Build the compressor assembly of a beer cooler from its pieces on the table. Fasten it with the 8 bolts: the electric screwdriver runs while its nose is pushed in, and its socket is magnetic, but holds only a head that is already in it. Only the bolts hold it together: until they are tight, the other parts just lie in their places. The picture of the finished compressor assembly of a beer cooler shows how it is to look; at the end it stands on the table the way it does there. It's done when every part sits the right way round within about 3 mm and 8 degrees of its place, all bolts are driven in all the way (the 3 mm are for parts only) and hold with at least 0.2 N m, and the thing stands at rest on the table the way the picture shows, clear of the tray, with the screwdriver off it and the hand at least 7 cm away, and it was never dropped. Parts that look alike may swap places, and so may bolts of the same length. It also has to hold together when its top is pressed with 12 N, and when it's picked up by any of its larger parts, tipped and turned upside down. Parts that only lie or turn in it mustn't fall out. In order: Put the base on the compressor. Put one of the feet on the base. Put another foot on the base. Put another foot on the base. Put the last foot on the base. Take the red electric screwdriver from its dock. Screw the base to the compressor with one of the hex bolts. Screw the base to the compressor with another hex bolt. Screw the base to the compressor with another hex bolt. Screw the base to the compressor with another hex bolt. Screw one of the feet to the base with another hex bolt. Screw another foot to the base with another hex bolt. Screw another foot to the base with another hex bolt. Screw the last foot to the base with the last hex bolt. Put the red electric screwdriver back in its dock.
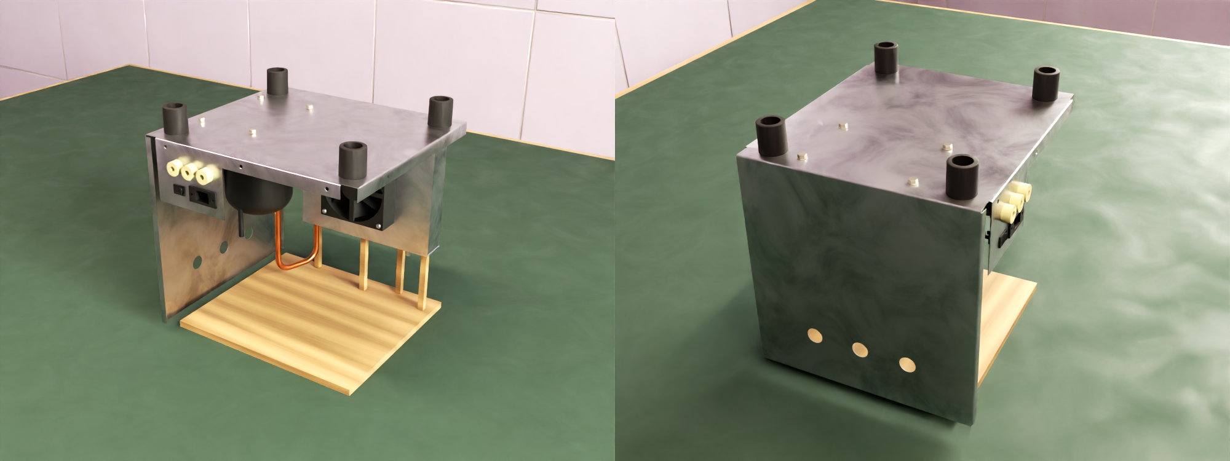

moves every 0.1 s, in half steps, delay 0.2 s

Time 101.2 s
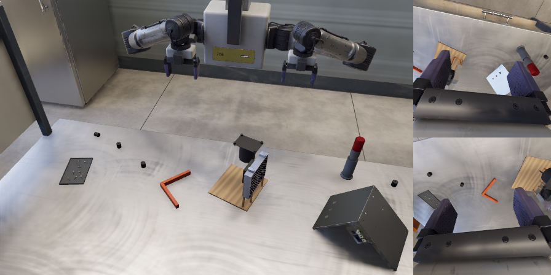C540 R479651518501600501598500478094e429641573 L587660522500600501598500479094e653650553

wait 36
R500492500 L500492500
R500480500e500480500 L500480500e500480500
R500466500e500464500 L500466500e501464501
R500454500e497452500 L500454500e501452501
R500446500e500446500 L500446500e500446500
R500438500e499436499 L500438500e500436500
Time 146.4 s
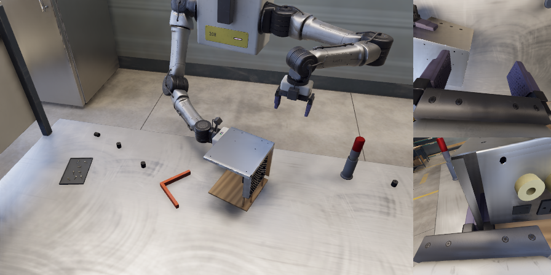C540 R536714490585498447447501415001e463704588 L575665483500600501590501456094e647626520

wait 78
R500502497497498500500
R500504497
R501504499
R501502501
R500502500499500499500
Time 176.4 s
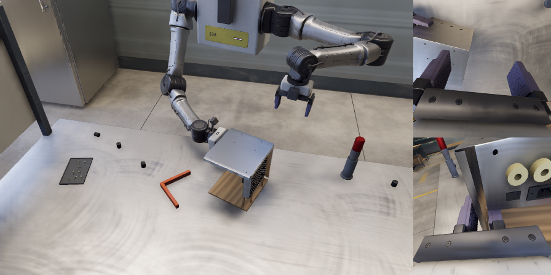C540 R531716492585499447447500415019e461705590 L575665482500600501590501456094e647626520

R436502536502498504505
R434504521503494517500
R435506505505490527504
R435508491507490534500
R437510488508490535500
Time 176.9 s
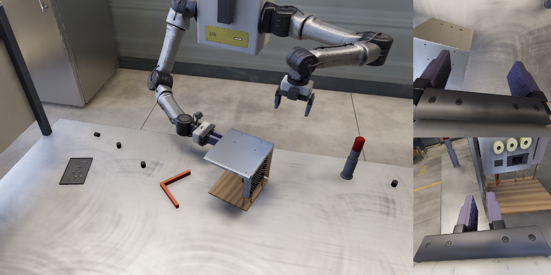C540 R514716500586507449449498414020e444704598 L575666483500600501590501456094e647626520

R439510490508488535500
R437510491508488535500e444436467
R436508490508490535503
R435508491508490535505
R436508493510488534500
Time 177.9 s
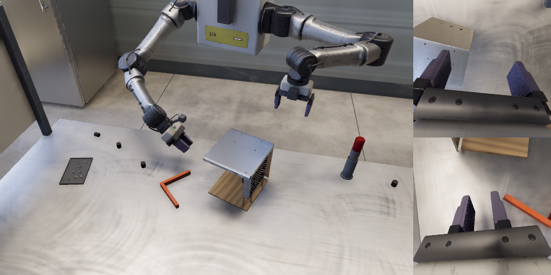C540 R480720496571564471472487405029e418675584 L575665482500600501590501456094e647626520

R436508490508490535500e495454473
R435508491508490535500
R433506493508490535500
R433508493508488535500
R435508494508488535500
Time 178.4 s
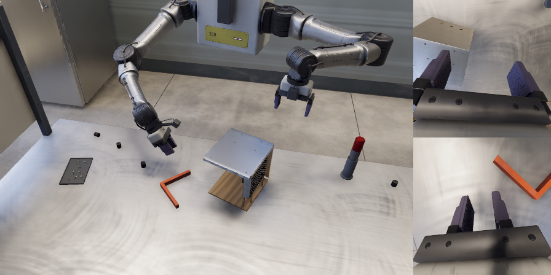C540 R463723494549585483486488402032e416664577 L575665482500600501590501456094e647626520

R436508493508490535500
R435506491508490535500
R433506493507490534500
R436506493507490534500e515474478
R443508494507490531500
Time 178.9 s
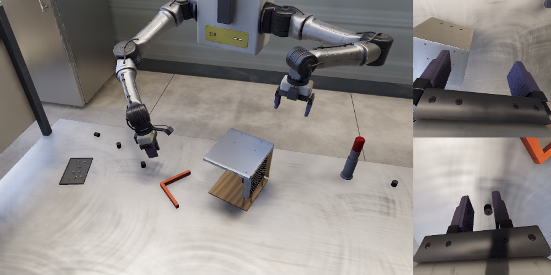C540 R446724492521597494499494400032e418657571 L575665482500600501590501456094e647626520

R462516494505492521500
R479522497505496513500
hold
R499504499
hold
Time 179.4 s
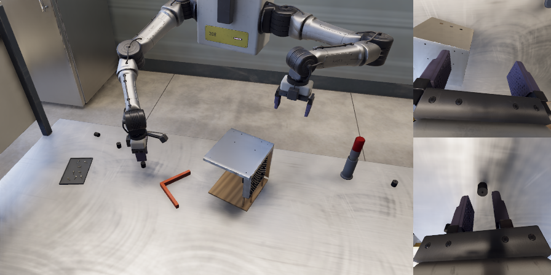C540 R435728491502600500506500400032e422654567 L575665482500600501590501456094e647626520

hold
hold
hold
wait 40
R500504500
R500516500
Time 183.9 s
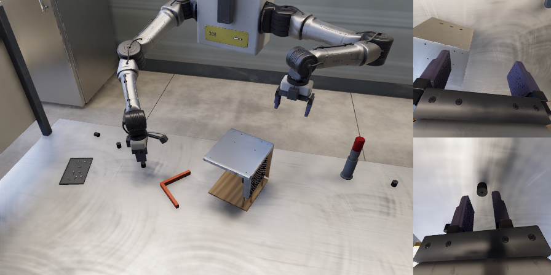C540 R435728491502600500506500400032e423654567 L575665482500600501590501456094e647626520

R499528501
R499536501
R499538501
R500532500
R500524500
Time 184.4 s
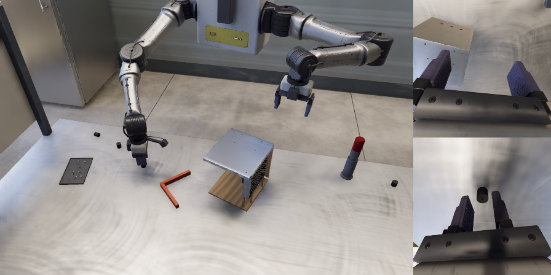C540 R435734491502600500506500400032e425657566 L575665482500600501590501456094e647626520

R499510499
hold
hold
hold
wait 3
R500500500501502501468
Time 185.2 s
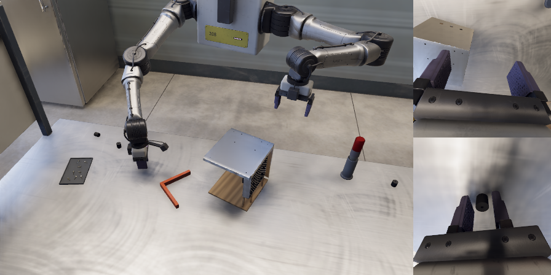C540 R435738491502600500506500400032e428660566 L575665482500600501590501456094e647626520

hold
R500500500500500500500
R500500500
hold
hold
hold
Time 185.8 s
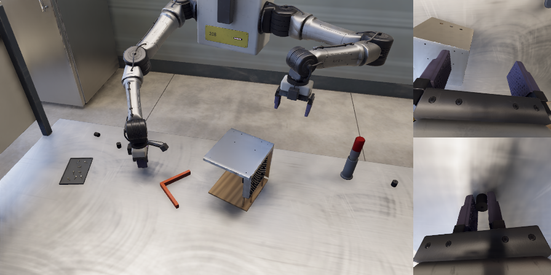C540 R435738491501600500505500400019e428660566 L575665482500600501590501456094e647626520

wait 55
R500496500 L497500500501500501497
R503476500497500500500 L487500502506502505500
R510456498494498497500 L476500505512504511493
R527448500484494494500e453468519 L462502506518506519500
R550450502474492490500 L452504508522506523495
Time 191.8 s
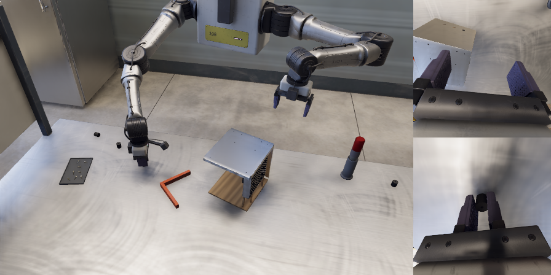C540 R436735491502600499506499400019e426659566 L574665483497600504589504455089e647626519

R562452503470490488500 L451504509525508523500
R568452503470488486500 L454502509525508526494
R568452503468488484500 L454500506525506526500
R567452504467490486500 L455502505525506526495
R567454504467490486500e475494521 L455502505525506526500
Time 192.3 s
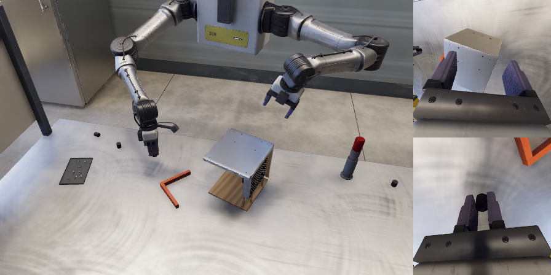C540 R450722491512596475513474404019e415653573 L561666485478594526582532454076e642628515

R567452504468488487500 L456500503525506526494
R567450504468488487500 L458500502522506526500
R564448505468490487500 L462502500522506526494
R563452506468490484500 L463502501524506527500
R563452506467488486500 L465502503525506526494
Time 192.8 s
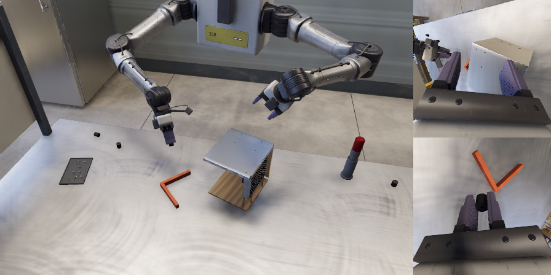C540 R467709492526583450517446418019e409653579 L550666486460578547569560460061e636632511

R564452507468488487500 L465500500524504527500e477518487
R567450507468490487500 L466500498524504527493
R568450503467490486500 L470500497522504526500
R567452504467490486500e516538504 L470502497521504527493
R565450506468490487500 L472500498521504527500
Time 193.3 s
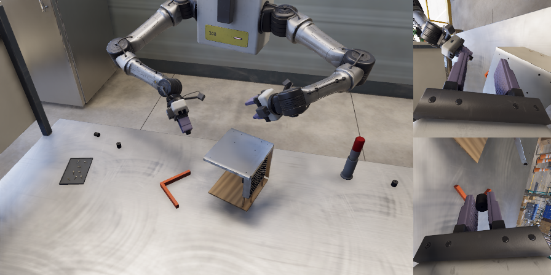C540 R484696494540561432516422439019e408658582 L540666486446554565550582473046e630637507

R567448507468488487500 L473500500522506529495
R567446510468488487500 L475500501521506530500
R564448513467490486500 L477502501520504529500
R564448513467490486500 L479502502518504530500e477548501
R563450512468490487500 L482504508518504530500e478556507
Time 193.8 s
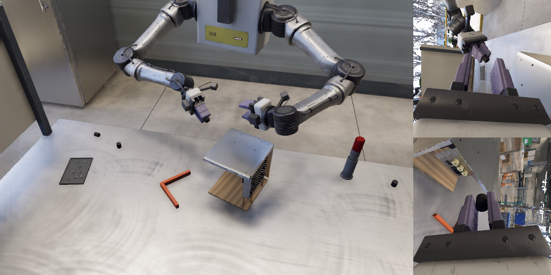C540 R502682496554534423511407466019e414669583 L533666486439524575525596489034e623646505

R563448509468490487500 L481504518512504528500e483556512
R557452509470490488500 L480502528507502525500e489550515
R546466507476492491500 L477504531503502514500e492544514
R530476506484494494500 L477502528
R513488501493498496500 L485500516e496518507
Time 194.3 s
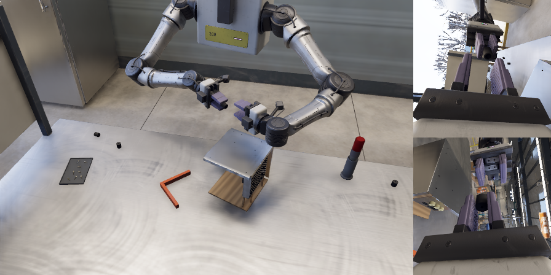C540 R518669499563506422502400494019e425682583 L528667490438500579501600501034e618659507

hold
R500500500499500499500
hold
hold
hold
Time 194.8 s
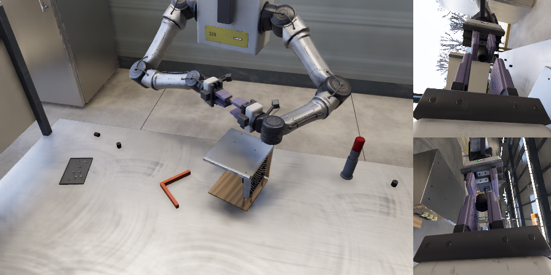C540 R520667499564500423499400500019e429685583 L526667493439500579501600501034e617664508

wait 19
L497500503
L492500512
L488502519e500514506
L487502520
L487500518e496518507
L488498513
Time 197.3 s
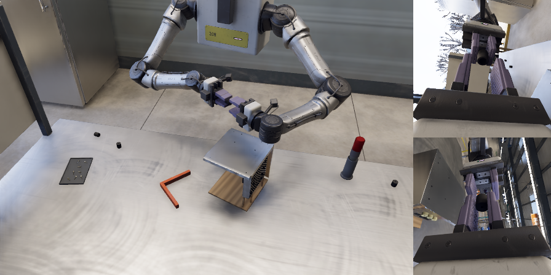C540 R520667499564500423499400500019e429686583 L524667495439500579501600501034e617665509

L490500510e493516507
hold
hold
L500500500
R501500499
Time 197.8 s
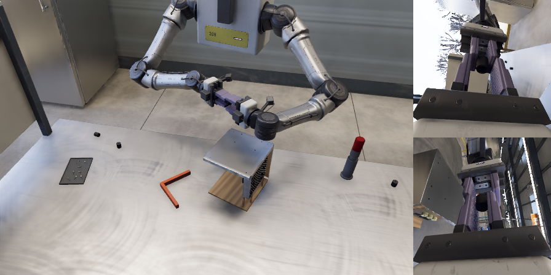C540 R520667499564500423499400500019e429686583 L522667499439500579501600501034e616669510

hold
hold
hold
L500500500501500501466
hold
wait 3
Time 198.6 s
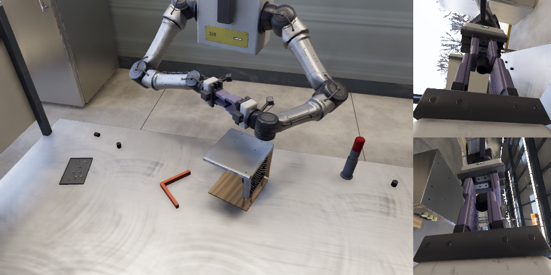C540 R520667499564500423499400500019e429686583 L522667499439499579500600501031e616669510

hold
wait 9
R500502500501500501515
R500502500501500501513
hold
hold
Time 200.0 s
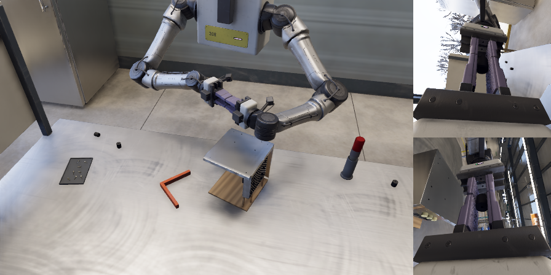C540 R520667499564500423499400500019e429686583 L522667499439499579500600501018e616669510

hold
hold
R500498500
hold
hold
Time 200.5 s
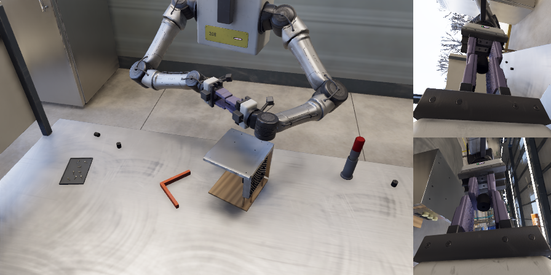C540 R520667499564500423500400499032e429685583 L522667499439499579500600501018e616669510

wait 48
R495500506 L505500494499500499500
R481500523 L518500478497498497500e503504503
R466502540 L529504469493498493500
R454504547501502501500e451496544 L527512473487496482500
R441510543509504502500 L523514481481494474500
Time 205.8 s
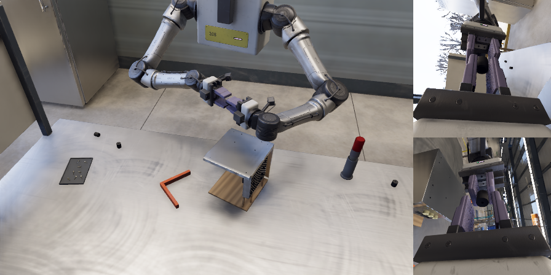C540 R519667501564500423500400499032e427686585 L523667497438501579501600500018e616669510

R426522533517510505500 L521516484476492473500
R413534523526516507500 L522516485476492473500
R409540519530520509500e441468543 L523516484478492471500
R409540516530520509500 L523516484478492471500
R409540513530520509500 L523516481478492471500
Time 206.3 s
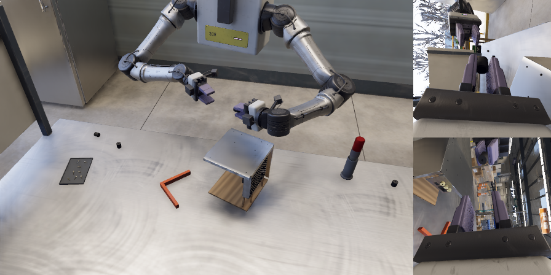C540 R502671511558512420503401488032e413682598 L530671491437527573522596484018e622662510

R409540513530520509500e451454539 L525514482476492470500
R410540515530518509500 L526516483476492470500
R410540515530518509500 L525516485478492471500
R411544516530520509500 L525516485478492471500
R410544518532520510500e469460531 L526514483478492471500
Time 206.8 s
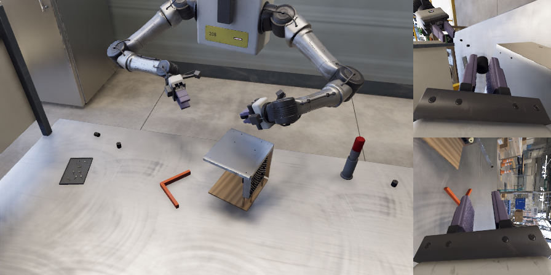C540 R480681515543535417505407463032e399671609 L535675487442554561545583469018e627654509

R409542519532520510500 L526514481478492471500
R406542519530520509500 L526512481478492471500
R409544519530520509500e478466526 L528512482478492471500
R413544520532520510500 L526512483476492470500
R416540517532518510500 L525512482476492470500
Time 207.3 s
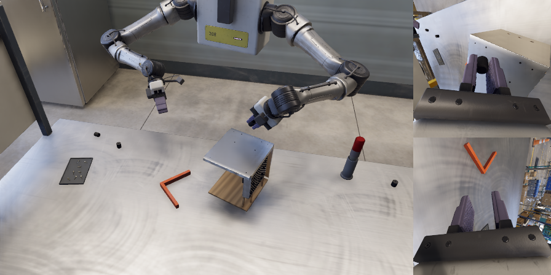C540 R454693521523563426502423436032e392662618 L543679482458581541569558457018e629649509

R414540516530518509504 L525512482478492471500
R409538516530520509500 L528512482478492471500
R407540521530520509500e490478507 L528512482478494471500
R407538521530520509500 L528510482478494471500
R409538519532520510497 L526512483479492473500
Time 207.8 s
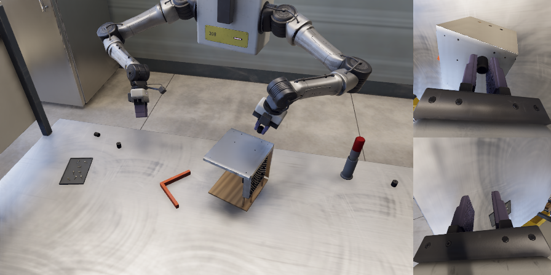C540 R430704526506582444494444417034e388656622 L550683477479596519584528453018e630645508

R412538519532520510500 L522520485482494478500
R413538520530520509500 L515530490488496486500
R409540525530520509500 L507534495494498492500
R408538526530520509500e501494484 L500528500
R412536525532518510500 L499514499500500500500
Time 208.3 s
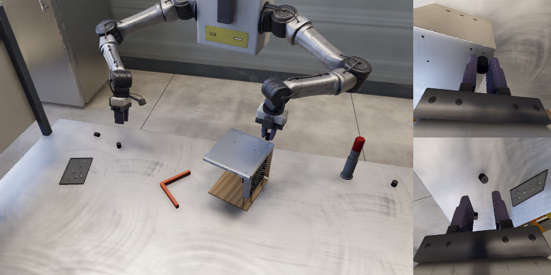C540 R407714531491595469482468407033e388653621 L556687473499600502590502455018e629645508

R415532522530518509500
R419534520530520509500
R429534518526518507500
R451534512517510508500
R475530507509504505500
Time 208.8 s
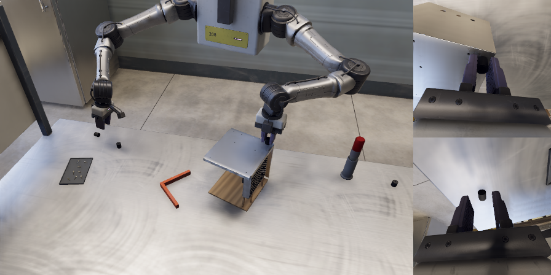C540 R383724538482598499466493406033e389653615 L556691472500600501590500456018e629646508

R493518502504502501500
hold
hold
hold
hold
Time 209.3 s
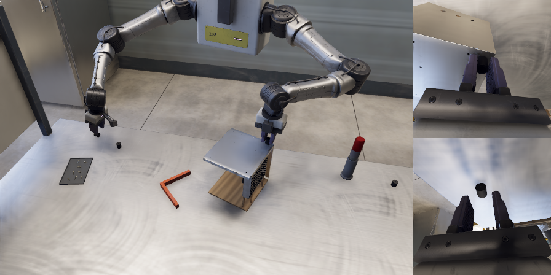C540 R376730539479597509461500408033e391656611 L556691472500600501590500456018e629646508

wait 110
R499500501497500497500 L500502500
R496502502495500490500 L500506500
R493506505494500483500 L500508500
R490508505491500475500 L500506500
R487508505488500472500e496500516 L500504500
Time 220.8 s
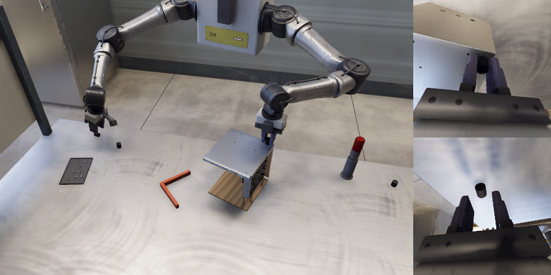C540 R376730539481598507462499408033e391656612 L556691472500600501590500456018e629647508

R488508508489500471500
R489506506489502471500
R489506506489502471500
R490510505488500472500
R493522505491500478500
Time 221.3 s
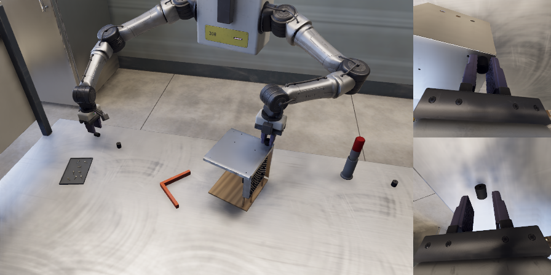C540 R373732541506600497461500408033e390657616 L556693472500600501590500456018e629647508

R496534504495500485500
R499536501497500492500
R501528499
R500514500
hold
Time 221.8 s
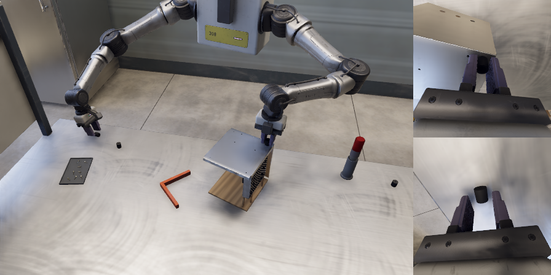C540 R371737542523597491461500408033e393662615 L556693472500600501590500456018e629647508

hold
R500500500
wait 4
R500500500500500500467 L500500500500500500515
L500500500500500500512
hold
hold
hold
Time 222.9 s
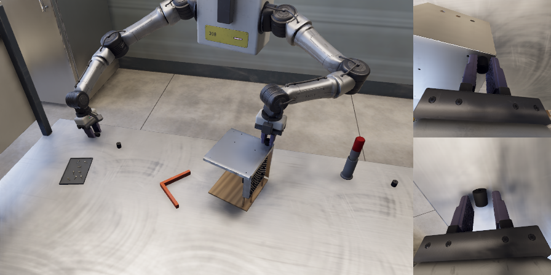C540 R371740542523597490461500408033e393663614 L556693472500600501590500456018e629647508

hold
hold
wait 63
R501484499499498501500 L499484499
R506462497 L499462499
R519456485492490503500 L520458496501500501500
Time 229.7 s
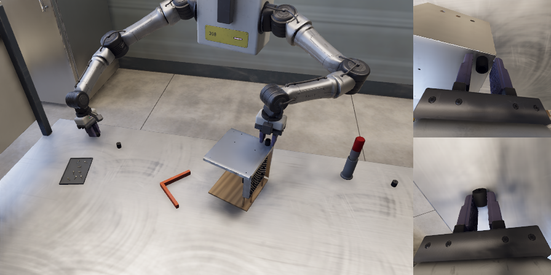C540 R371740542523597490461500408019e393663614 L556693472500600501590500456030e629647508

R536468470482482508500 L551468492503500503504
R552478464478476509500e491488516 L582488488506500503500
R557478462475474509500 L598502485506500503500
R552476461475472509500 L604510482504500504500
R551478463476474511500 L607512482504500504504
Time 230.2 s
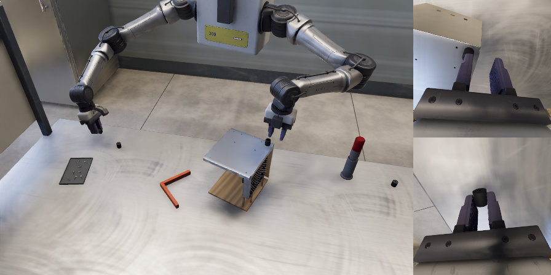C540 R376732538520597484470490405019e390659619 L563685471499600503590502456030e635642511

R554480460476474511500 L610512479504500501504
R555480458475474509500 L608512480504500501504
R554480460475474509500 L605512480
R552480464476474511500 L607512482501500501500
R555480464478474509500e502500491 L607516482
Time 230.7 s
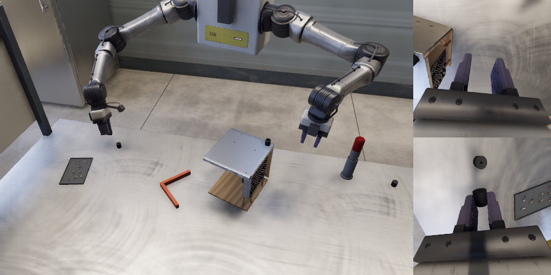C540 R392726526517592465498465406019e390659620 L593688465496600508589507456034e649637523

R558478461478474509500 L607520482
R556476460476474511500 L605526483500500500503
R555478464476474511500 L607528484
R554478465475474509500 L606532489499500499500
R558478464475474509500 L603534495497500497495
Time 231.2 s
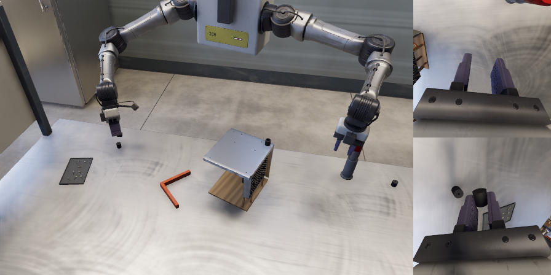C540 R407720516518585451524448418019e391660617 L622693460495599509589509456034e656633530

R557478462476474511500 L600540500497500497500
R557478462476474511500e508504477 L601542503496500499500
R555478461476474511500 L599548507494500497505
R555478461476474511500 L595552509
R557478462475474509500 L591556511496500496500
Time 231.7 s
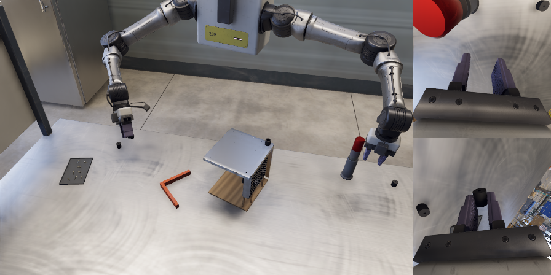C540 R422714506523575438547435440019e393663613 L649703458495600507589507456037e658632533

R555478464475474509500 L585560514496500496500
R555478464476474511500 L581566518496500496500
R557476465476474511500 L577570522496500496500
R557476465476474511500e516494465 L557564518494500497500e487528488
R555478467476474511500 L536552511
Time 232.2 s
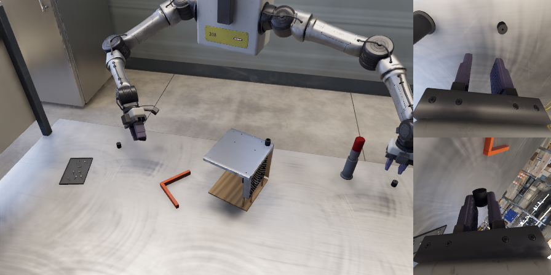C540 R436708496532563429565431468019e397665605 L673718461498600503590503456032e657637533

R555478464476474511500 L514530502
R559478462476474508500 L504514501
R557476462476474508500
R555476467476474511500
R554476468475474512500
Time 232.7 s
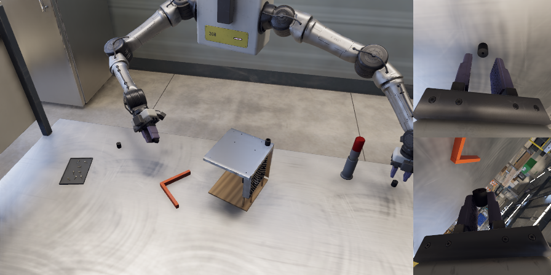C540 R450703487543552426575434497019e402664595 L682729464499600500590501456032e654643530

R555476467476474511500
R557478468476474511500
R557478468476474511500
R557480468476474511500
R555480467475474509500
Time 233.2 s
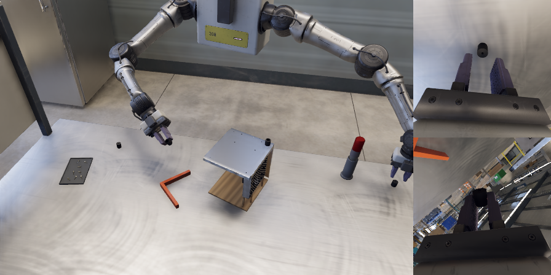C540 R466696477557540428578446532019e410667586 L682729464499600500590501456032e654643530

R557478468474474511500
R560476468475474512500
R558474469476474511500
R555478470476474511500e556496457
R555480470476474511500
